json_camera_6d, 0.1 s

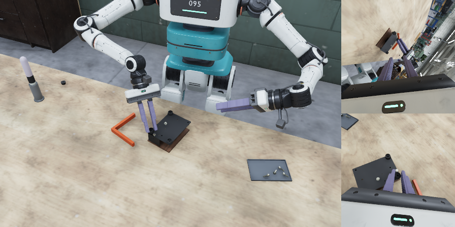R -77 58 1166, 22 96 17, -93 26 -26, 21. L 183 -21 1054, -87 12 47, -48 -16 -86, 36. Base. Camera 918, -1 -73 -68
{"right": {"position": [-0.077, 0.058, 1.166], "rotation": [0.293, 0.106, -0.950, -0.931, 0.257, -0.258], "gripper": 0.021}, "left": {"position": [0.183, -0.021, 1.054], "rotation": [0.030, 0.979, -0.202, -0.485, -0.162, -0.859], "gripper": 0.036}, "base": [0.000, 0.000, 0.000]}

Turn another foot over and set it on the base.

{"right": {"position": [-0.077, 0.061, 1.169], "rotation": [0.293, 0.104, -0.950, -0.931, 0.257, -0.259], "gripper": 0.000}, "left": {"position": [0.183, -0.021, 1.054], "rotation": [0.030, 0.979, -0.200, -0.485, -0.161, -0.860], "gripper": 0.036}, "base": [0.000, 0.000, 0.000]}
